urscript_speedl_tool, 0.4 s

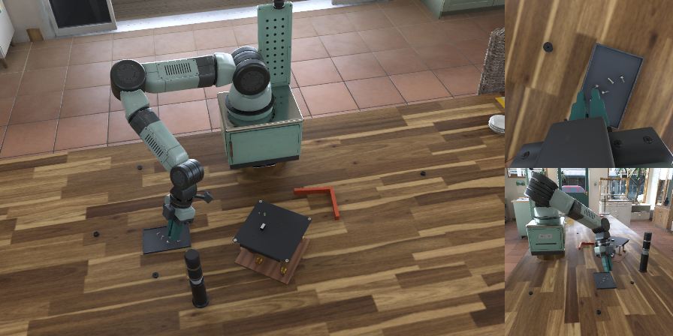R -276 1162 908, -29 93 -22, -61 -1 79, 10. Camera 1213, -2 70 71, 100 3 0

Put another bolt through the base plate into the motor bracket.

speedl(in_tool([-0.007, 0.007, 0.019, -0.01, -0.02, 0.04]), a=5)
rq_move(227)
